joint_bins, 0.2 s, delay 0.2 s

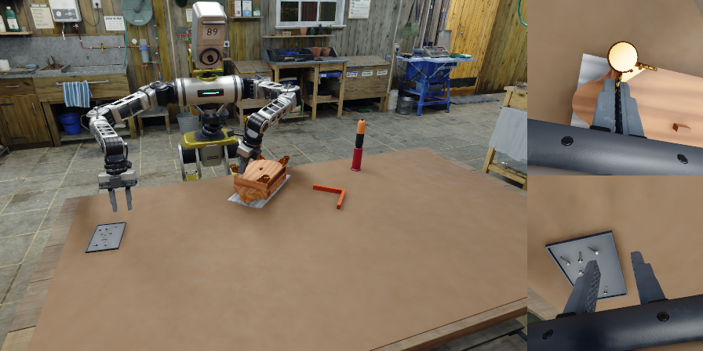R joints 72 54 -75 73 -105 75 -157, 562 -386 829, 24 -2 -97, 7 100 0, 36. L joints 92 19 -100 68 -64 81 -87, 494 48 878, -23 -25 -94, -74 67 0, 4. Torso joints 347. Base. Camera 1610 -195 1407, -86 25 -44, 29 96 0

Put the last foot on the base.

128 128 128 128 128 128 128 83 128 128 128 128 128 128 128 0 128 128 128 128
